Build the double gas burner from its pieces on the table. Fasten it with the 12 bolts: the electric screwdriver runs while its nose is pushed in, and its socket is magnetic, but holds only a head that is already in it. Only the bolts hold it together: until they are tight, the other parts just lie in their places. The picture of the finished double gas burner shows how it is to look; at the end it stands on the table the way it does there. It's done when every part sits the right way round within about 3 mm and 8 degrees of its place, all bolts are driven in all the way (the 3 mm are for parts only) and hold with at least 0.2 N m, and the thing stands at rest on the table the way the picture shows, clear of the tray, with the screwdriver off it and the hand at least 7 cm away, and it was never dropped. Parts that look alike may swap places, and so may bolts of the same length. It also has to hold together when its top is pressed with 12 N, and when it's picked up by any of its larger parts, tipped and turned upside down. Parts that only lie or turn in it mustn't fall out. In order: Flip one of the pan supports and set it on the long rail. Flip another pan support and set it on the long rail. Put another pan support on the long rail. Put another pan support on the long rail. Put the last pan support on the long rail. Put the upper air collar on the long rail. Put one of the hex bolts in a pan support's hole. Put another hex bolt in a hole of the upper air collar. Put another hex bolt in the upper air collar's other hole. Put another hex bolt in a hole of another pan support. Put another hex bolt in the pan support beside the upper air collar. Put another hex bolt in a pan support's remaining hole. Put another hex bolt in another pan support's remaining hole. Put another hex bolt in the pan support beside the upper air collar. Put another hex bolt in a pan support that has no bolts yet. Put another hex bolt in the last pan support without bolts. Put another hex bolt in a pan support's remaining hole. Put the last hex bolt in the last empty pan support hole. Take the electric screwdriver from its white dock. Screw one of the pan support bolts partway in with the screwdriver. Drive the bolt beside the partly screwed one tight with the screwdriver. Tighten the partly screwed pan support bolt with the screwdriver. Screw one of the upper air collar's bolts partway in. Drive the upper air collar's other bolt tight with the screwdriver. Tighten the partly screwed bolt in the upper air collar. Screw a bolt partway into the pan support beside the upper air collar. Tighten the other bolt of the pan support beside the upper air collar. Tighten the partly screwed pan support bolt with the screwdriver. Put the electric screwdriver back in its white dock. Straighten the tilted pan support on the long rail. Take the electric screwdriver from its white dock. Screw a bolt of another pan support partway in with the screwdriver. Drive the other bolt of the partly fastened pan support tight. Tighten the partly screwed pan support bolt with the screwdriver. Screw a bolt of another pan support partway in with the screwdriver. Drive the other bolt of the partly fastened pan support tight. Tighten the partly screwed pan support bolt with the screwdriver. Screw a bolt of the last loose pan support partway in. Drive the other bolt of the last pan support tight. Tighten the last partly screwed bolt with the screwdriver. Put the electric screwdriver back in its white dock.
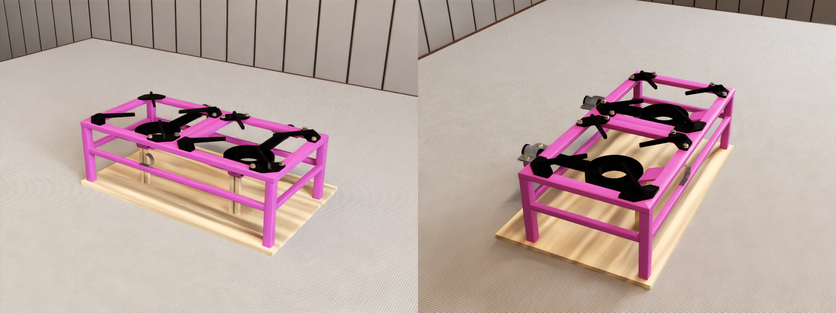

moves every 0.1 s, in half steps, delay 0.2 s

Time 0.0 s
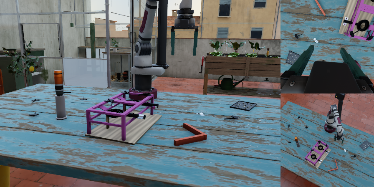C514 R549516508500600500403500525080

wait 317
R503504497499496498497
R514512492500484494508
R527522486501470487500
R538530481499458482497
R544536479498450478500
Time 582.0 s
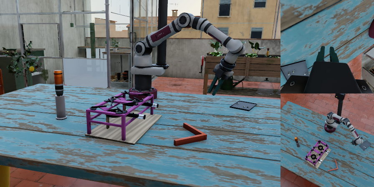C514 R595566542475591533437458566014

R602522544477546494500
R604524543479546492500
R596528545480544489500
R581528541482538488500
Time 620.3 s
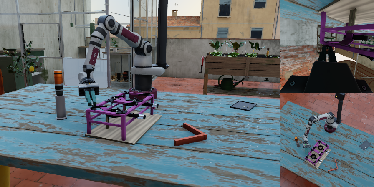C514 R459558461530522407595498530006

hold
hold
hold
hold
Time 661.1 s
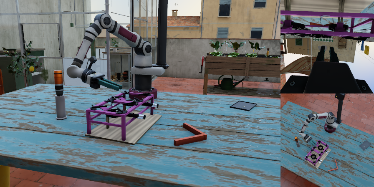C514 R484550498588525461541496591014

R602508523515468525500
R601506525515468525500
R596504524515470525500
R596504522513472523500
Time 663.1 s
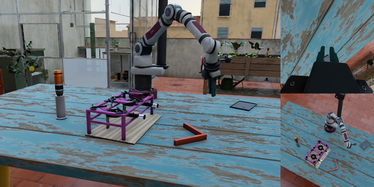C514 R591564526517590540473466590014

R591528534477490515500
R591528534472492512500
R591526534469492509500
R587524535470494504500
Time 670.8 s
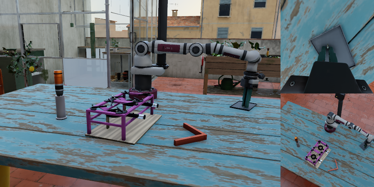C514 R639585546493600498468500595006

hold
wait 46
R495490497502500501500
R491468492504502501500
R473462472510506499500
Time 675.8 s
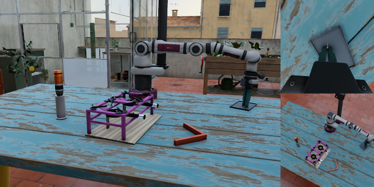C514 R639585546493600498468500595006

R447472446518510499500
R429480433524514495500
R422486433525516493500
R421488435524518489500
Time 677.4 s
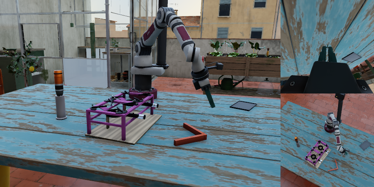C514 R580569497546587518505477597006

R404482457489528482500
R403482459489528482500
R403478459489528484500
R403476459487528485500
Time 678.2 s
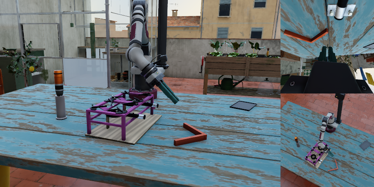C514 R540560478567571481539487591006

R402478472483528484500
R401476472481530485500
R402478470482532487500
R404482469482532488500
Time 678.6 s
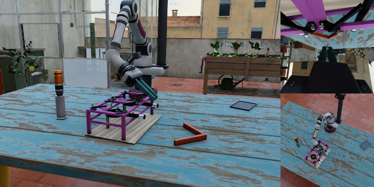C514 R515554471569558456558493581006

R402486470482534488500
R401492474483534490500
R395498476483536492500
R396502480486536494500
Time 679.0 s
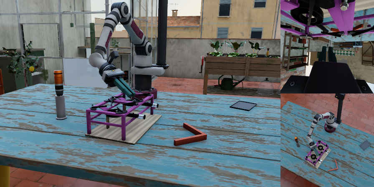C514 R493550465560544433575497566006

R400506485488534493500
R416512491490528495500
R438520495493520498500
R463518496496512499500
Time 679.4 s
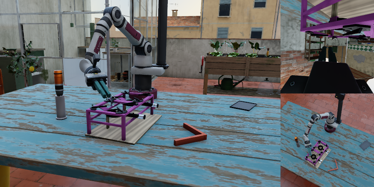C514 R470550461543532416589498545006

hold
R502502499500502500500
hold
hold
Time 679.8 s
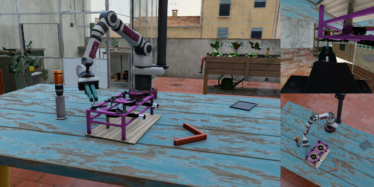C514 R460553460535529411593499536006

hold
R499500498
hold
hold
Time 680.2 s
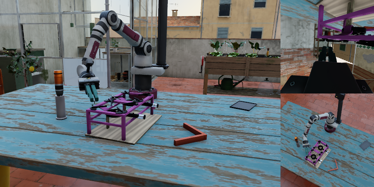C514 R461553460534529410594499535006

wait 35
R501500498
R502498485
R503498474
R505500474
R507502479
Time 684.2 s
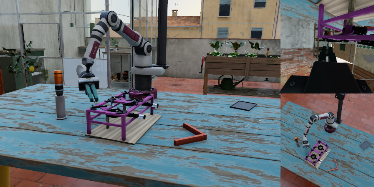C514 R461553459534529411593499536006

R506504484
R504506486
R502510491
R499512496
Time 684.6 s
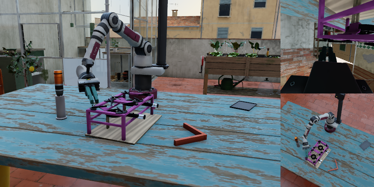C514 R462553454534529411593498536006

hold
R500504500
hold
R500500500
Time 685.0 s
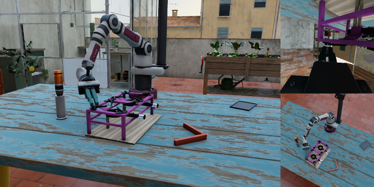C514 R462555453534529411594498535006

hold
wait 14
R500506500
R501510502
hold
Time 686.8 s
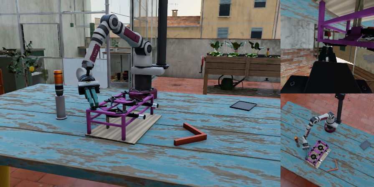C514 R462556453534529411594499535006

hold
hold
hold
hold
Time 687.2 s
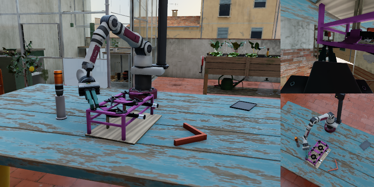C514 R462557453534529411594499535006

hold
hold
hold
hold
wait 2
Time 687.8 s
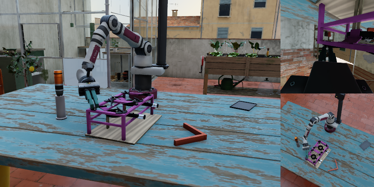C514 R462557453534529411594499535006

hold
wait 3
R500502500
hold
R498502501
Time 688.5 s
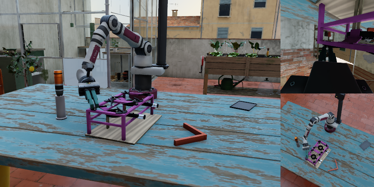C514 R462557453534529411594499535006

hold
R500500500
hold
hold
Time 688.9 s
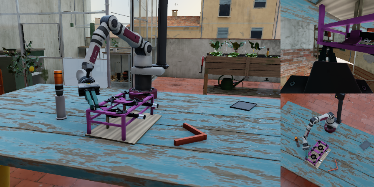C514 R462557453534529411594499535006

R500500500500500500514
R500500500500500500504
hold
hold
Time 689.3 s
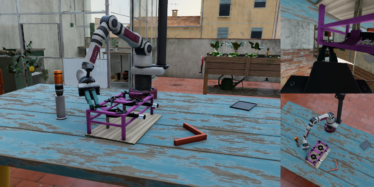C514 R462557453534529411594499535017

hold
hold
hold
hold
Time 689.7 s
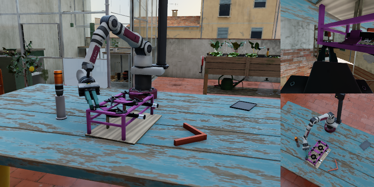C514 R462557453534529411594499535010

hold
hold
hold
hold
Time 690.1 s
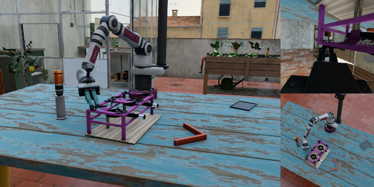C514 R462557453534529411594499535010

hold
hold
hold
hold
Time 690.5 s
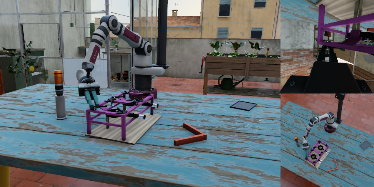C514 R462557453534529411594499535010

hold
hold
hold
hold
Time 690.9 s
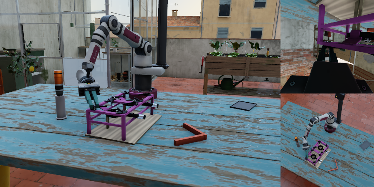C514 R462557453534529411594499535010

hold
hold
hold
hold
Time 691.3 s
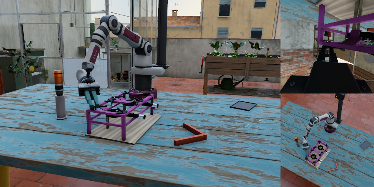C514 R462557453534529411594499535010

hold
hold
hold
hold
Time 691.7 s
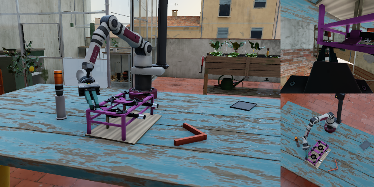C514 R462557453534529411594499535010

hold
hold
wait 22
R499482502501498502500
R498456507502496506540
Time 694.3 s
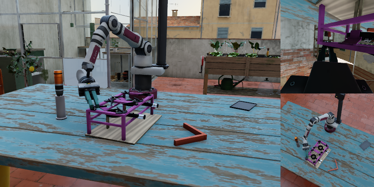C514 R462557453534529411594499535010

R492456523503488518540
R484470546506476536540
R478484560509468545540
R473492566509464547536
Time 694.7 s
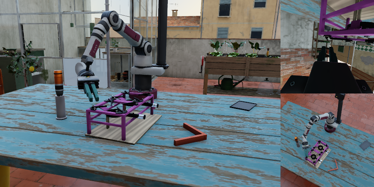C514 R462550455536532412592504539014

R469494565510464549500
R466488564512464549500
R467482559514464548500
R468480557516464548500
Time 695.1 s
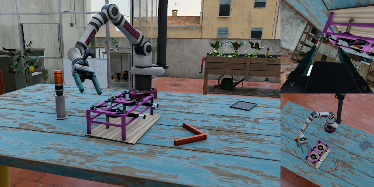C514 R456548469541551425573531561065

R467480553516466548500
R464482548514466550500
R461486545514466550500
R458488543516466548500
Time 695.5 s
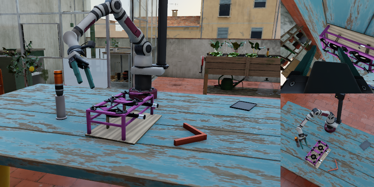C514 R449543482536572441541545580065

R459488545516466548500
R457488548516466549500
R458490549519466551500
R458488549519468551500
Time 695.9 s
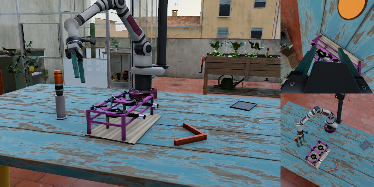C514 R441540490522586455507545589065

R458486543518468549500
R456486535516468549500
R455488523514466550500
R456488513511466547500
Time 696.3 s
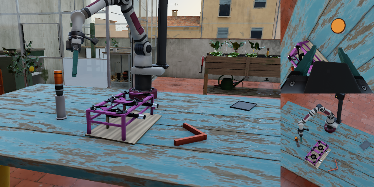C514 R431537502494595469467527590065

R461498501509474537500
R468516490507482525500
R482518488504490513500
hold
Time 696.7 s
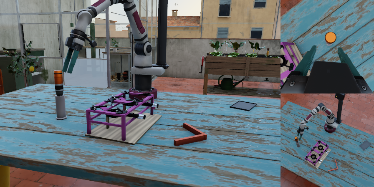C514 R422535505469591473442505581065

R498502501
hold
hold
hold
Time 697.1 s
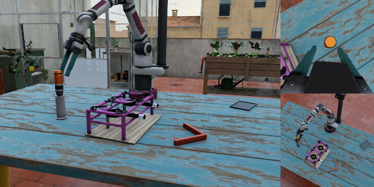C514 R419538504465590473438500578065

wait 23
R495508497
R488526495
R481544491500500500482
R475560486
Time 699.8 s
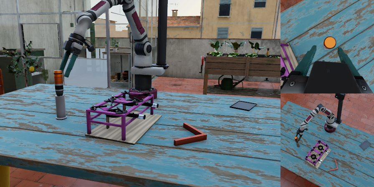C514 R418539504465590473438500578065

R475562484
R479552485
R485532490
R493514496
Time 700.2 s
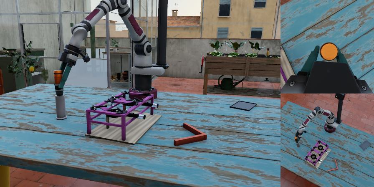C514 R413552501466590473438500579047

hold
hold
R500498500501500502460
R500498500501500502460
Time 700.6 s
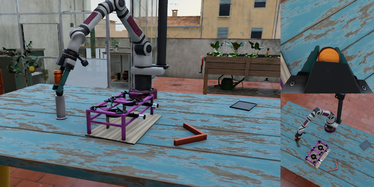C514 R412555500465590473438500579047

R500500500500500500460
R500500500500500500460
R498500501500500500490
R499500502500500500490
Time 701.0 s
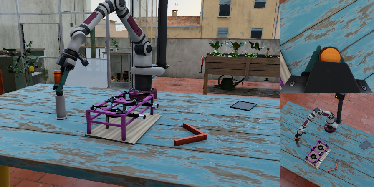C514 R412554500465590473438499579035

R497500503500500500490
R497500503501500502490
hold
hold
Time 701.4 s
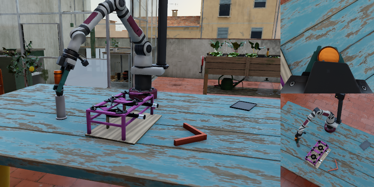C514 R412554499466590472438501579035

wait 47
R497490503
R495466504
R496440501
R500428500
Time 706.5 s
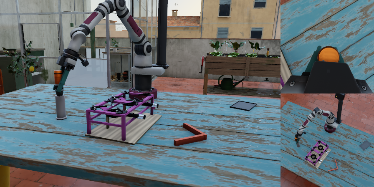C514 R412554500465589472438500579035

R502424499
R501424498
R501426498
R500424500
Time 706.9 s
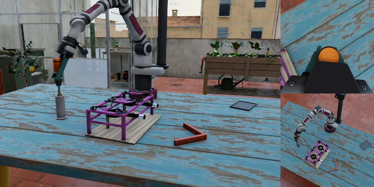C514 R412540500465589473438500579035

R518434499501498498500
R553458495505494495500
R583480491507492494500
R596492487505490496500
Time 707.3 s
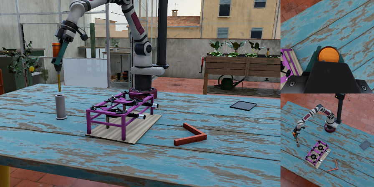C514 R414524500465590473438500578035

R602496485502490499500
R603496489500488500500
R604498491502486499500
R604502493500486500500
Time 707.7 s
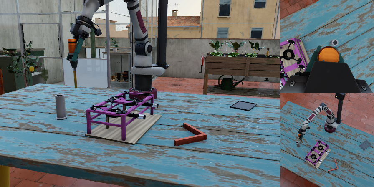C514 R433521497468591474433498574035

R604502493498484501500
R599498488496484499500
R582504489495486497500
R555522495497490497500
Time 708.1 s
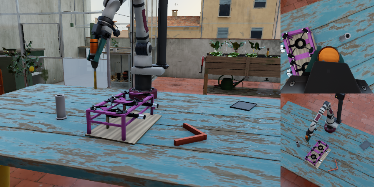C514 R456521495469590470425497566035

R531528499
R513516501499498498500
hold
hold
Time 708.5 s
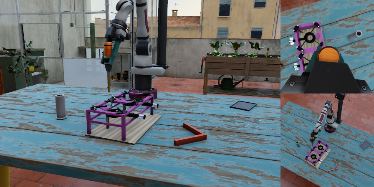C514 R468525494472590466421499561035

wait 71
R502498501
R507500502
R512504505
R510506505
